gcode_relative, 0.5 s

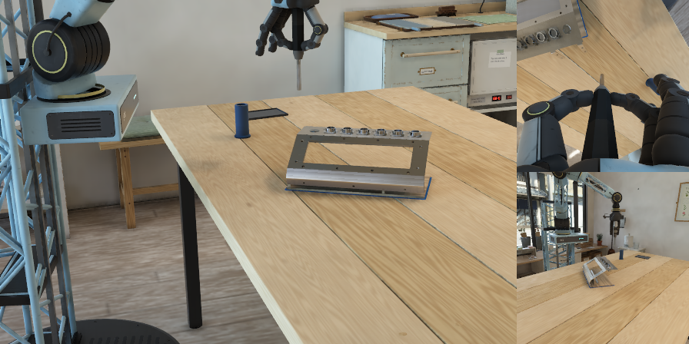R 583 251 284, 1 0 -100, -80 60 -1, 22, tips 0 -26 158, 30 94 176, 0 19 160, -30 95 176. Camera 409 -1680 579, 3 95 -31, 100 -4 -3

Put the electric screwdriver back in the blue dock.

G91 G1 X-50.6 Y73.1 Z-3.3 A0.3 B0.4 C12.3 S6.7
